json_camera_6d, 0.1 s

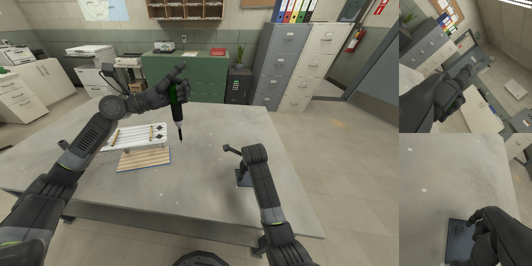R 207 195 645, -9 86 50, 49 -40 78, 47, tips 16 4 123, 15 89 124, 6 44 74, -10 40 66, -21 39 60. L -20 -122 377, 94 17 -30, -33 71 -63, 0, tips 65 -95 80, 21 -41 76, 5 -39 77, -11 -36 75, -29 -44 76. Base. Head 7 38. Camera 1377, -1 -76 -65
{"right": {"position": [0.207, 0.195, 0.645], "rotation": [-0.869, -0.315, 0.380, 0.486, -0.404, 0.775], "gripper": 0.047, "thumb": [0.016, 0.004, 0.123], "index": [0.015, 0.089, 0.124], "middle": [0.006, 0.044, 0.074], "ring": [-0.010, 0.040, 0.066], "little": [-0.021, 0.039, 0.060]}, "left": {"position": [-0.020, -0.122, 0.377], "rotation": [-0.107, -0.688, -0.718, -0.332, 0.705, -0.626], "gripper": 0.000, "thumb": [0.065, -0.095, 0.080], "index": [0.021, -0.041, 0.076], "middle": [0.005, -0.039, 0.077], "ring": [-0.011, -0.036, 0.075], "little": [-0.029, -0.044, 0.076]}, "base": [0.000, 0.000, 0.000], "head": [0.129, 0.659]}

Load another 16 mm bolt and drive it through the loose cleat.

{"right": {"position": [0.207, 0.197, 0.646], "rotation": [-0.870, -0.314, 0.379, 0.484, -0.407, 0.775], "gripper": 0.047, "thumb": [0.016, 0.004, 0.123], "index": [0.015, 0.089, 0.124], "middle": [0.006, 0.044, 0.074], "ring": [-0.010, 0.040, 0.066], "little": [-0.021, 0.039, 0.060]}, "left": {"position": [-0.081, -0.126, 0.384], "rotation": [-0.096, -0.680, -0.727, -0.292, 0.717, -0.633], "gripper": 0.001, "thumb": [0.064, -0.096, 0.080], "index": [0.022, -0.041, 0.071], "middle": [0.005, -0.041, 0.071], "ring": [-0.011, -0.036, 0.071], "little": [-0.029, -0.043, 0.074]}, "base": [0.000, 0.000, 0.000], "head": [0.129, 0.659]}
